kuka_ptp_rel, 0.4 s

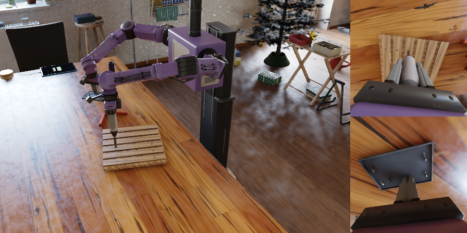R joints 93 57 63 83 63 93 -49, 511 -408 19, -14 -15 -98, 73 -69 0, 3. L joints 116 36 55 82 87 89 -8, 580 222 167, 1 0 -100, -32 -95 -1, 37. Torso joints 701. Base. Camera 883 1519 987, -37 -77 -52, -90 43 0

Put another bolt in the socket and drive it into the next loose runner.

R: PTP_REL {A1 -0.18, A2 -0.97, A3 0.14, A4 -0.82, A5 0.29, A6 0.06, A7 0.07}
R: GRIP(6.7)
L: PTP_REL {A1 0.00, A2 0.22, A3 -0.08, A4 0.08, A5 -0.04, A6 -0.07, A7 -0.11}
L: GRIP(27.2)
